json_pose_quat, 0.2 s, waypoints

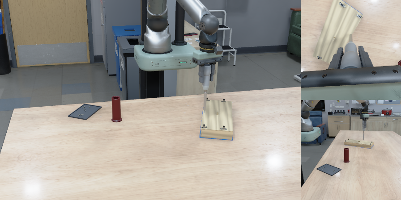R 616 83 227, -1 1 -100, 25 -97 -1, 35. Base. Camera 2040 -420 771, -90 17 -39, 19 98 0
{"arm": {"position": [0.616, 0.083, 0.227], "rotation": [0.005, -0.992, -0.125, 0.003], "gripper": 0.035}, "base": [0.000, 0.000, 0.000]}

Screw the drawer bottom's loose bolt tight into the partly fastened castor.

{"arm": {"position": [0.651, 0.056, 0.237], "rotation": [0.028, -1.000, 0.013, 0.002], "gripper": 0.001}}
